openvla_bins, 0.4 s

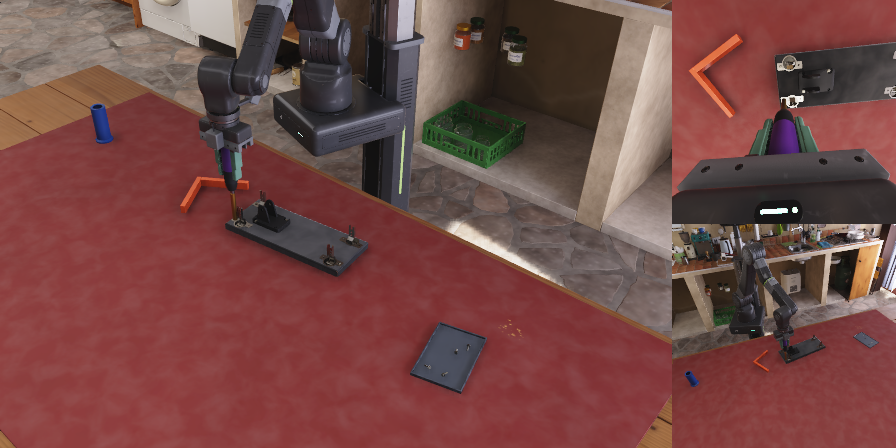R -233 -115 1568, 1 82 58, 82 32 -47, 30. Base. Camera 971, 0 -81 -59

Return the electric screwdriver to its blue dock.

113 122 134 109 145 104 1 128 128 128
